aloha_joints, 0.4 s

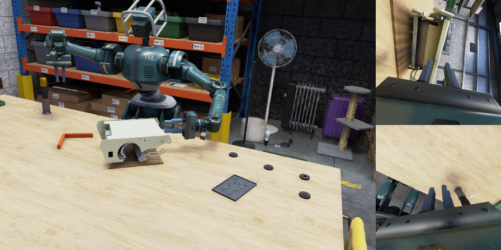R joints 116 51 -97 94 -73 102 9, 464 -267 220, 0 0 -100, 58 -82 0, 18. L joints 66 59 -79 55 4 62 -17, 613 352 119, 55 -84 0, 1 1 100, 30. Torso joints 254. Base. Camera 1766 742 579, -91 -24 -35, -27 96 6
[1.143, 1.030, -1.380, 0.968, 0.067, 1.078, -0.300, 0.27, 2.018, 0.889, -1.685, 1.644, -1.271, 1.779, 0.154, 0.16, 0.254, 0.000, 0.000, 0.000]

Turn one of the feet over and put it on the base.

[1.134, 1.051, -1.375, 0.966, 0.069, 1.101, -0.302, 0.27, 2.018, 0.889, -1.685, 1.644, -1.271, 1.779, 0.154, 0.16, 0.254, 0.000, 0.000, -0.001]
